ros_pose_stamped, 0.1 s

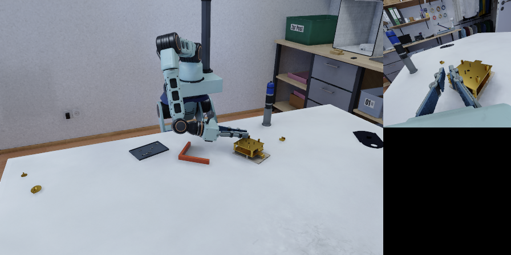R 550 43 68, 23 95 -19, 97 -24 0, 15. Base. Camera 1581 -581 663, -85 32 -43, 36 93 -1
pose: {position: {x: 0.5496, y: 0.0431, z: 0.0680}, orientation: {x: -0.606, y: -0.478, z: -0.501, w: 0.391}}
gripper: {position: 0.0148}
base: {forward: 0.0000, left: 0.0000, turn_left: 0.000}

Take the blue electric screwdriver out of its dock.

pose: {position: {x: 0.5494, y: 0.0427, z: 0.0695}, orientation: {x: -0.606, y: -0.478, z: -0.501, w: 0.391}}
gripper: {position: 0.0160}
